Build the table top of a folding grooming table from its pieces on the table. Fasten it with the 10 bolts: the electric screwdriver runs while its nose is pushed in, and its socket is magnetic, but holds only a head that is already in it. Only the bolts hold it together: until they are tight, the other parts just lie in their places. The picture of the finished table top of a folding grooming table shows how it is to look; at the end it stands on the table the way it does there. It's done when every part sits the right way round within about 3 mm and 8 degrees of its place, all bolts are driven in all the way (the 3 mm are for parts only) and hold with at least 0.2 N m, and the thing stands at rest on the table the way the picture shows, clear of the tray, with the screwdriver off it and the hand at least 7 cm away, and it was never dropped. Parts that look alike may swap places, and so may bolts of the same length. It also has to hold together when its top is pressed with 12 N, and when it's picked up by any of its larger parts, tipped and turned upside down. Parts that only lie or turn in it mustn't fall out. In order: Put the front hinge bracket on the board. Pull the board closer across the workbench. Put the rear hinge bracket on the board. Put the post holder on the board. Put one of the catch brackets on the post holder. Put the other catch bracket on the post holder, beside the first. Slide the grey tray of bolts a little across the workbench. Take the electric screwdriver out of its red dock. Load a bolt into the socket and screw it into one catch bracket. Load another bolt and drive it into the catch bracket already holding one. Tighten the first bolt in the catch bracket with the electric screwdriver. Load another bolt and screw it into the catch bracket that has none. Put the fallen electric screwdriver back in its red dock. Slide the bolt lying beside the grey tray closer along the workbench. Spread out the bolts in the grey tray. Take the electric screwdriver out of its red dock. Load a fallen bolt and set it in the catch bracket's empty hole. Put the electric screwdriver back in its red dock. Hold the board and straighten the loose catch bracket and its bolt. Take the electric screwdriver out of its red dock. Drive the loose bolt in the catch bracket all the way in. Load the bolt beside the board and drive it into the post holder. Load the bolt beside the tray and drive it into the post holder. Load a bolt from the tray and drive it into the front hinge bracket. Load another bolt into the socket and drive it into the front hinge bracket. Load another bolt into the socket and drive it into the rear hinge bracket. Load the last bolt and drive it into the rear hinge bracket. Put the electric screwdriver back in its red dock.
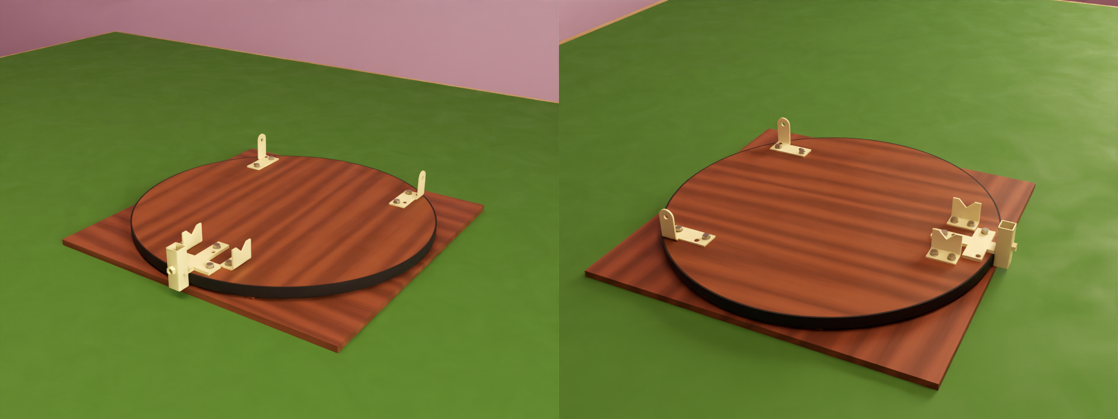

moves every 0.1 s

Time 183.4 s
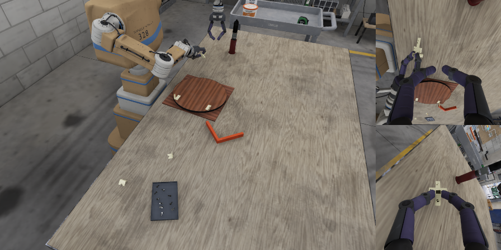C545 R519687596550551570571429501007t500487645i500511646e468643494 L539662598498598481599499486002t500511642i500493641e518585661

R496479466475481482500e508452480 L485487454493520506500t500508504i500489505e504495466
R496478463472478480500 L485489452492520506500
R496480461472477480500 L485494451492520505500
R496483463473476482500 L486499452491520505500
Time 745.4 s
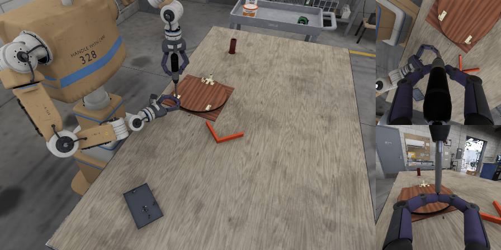C545 R486672468574499567567500426000t500493630i500505630e389657389 L485636468502600497598499521023t500520645i500480646e471556523

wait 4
R499499501
hold
R499500501
R499502500
R499504501500501500500
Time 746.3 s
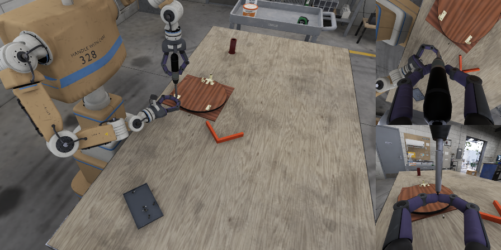C545 R486673467574499567567500426000t500493630i500505630e389657389 L485637468502600497598499521023t500520645i500480646e471556523

R499506502500503500500
R498508503500504500500
R497508503500504500500
R498507503500504500500
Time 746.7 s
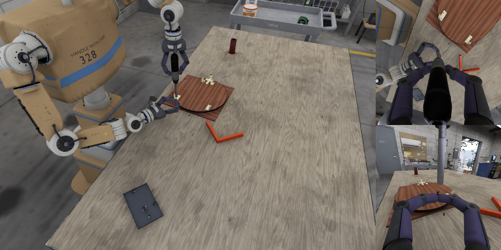C545 R486677468577499563563500423000t500493630i500505630e387659392 L485637468502600497598499521023t500520645i500480646e472556523

R499505502
hold
hold
R499498501
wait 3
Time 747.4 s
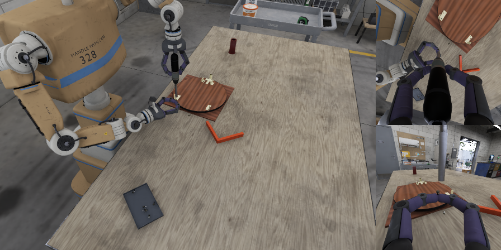C545 R486678469578499562562500422000t500493630i500505630e386660393 L485637468502600497598499521023t500520645i500480646e472556523

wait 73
R499497500
R499493499e503497495
R500489498
R501488497
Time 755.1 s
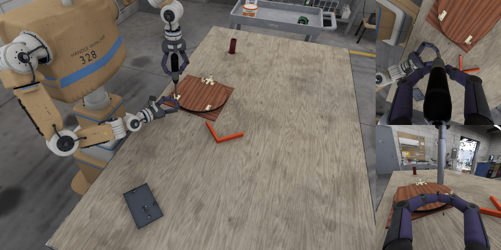C545 R486676468578499562562500422000t500493630i500505630e387659392 L485637468502600497598499521023t500520645i500480646e472556523

R500490498
R499492499
R499494501
R500495501
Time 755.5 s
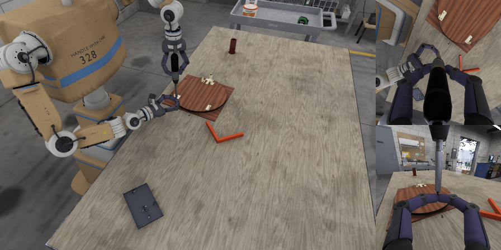C545 R486673467578499562562500422000t500493630i500505630e387659390 L485637468502600497598499521023t500520645i500480646e472556523

R499496501500504499500
R499496502500510499500
R498497503500515500500
R498498503500518500500
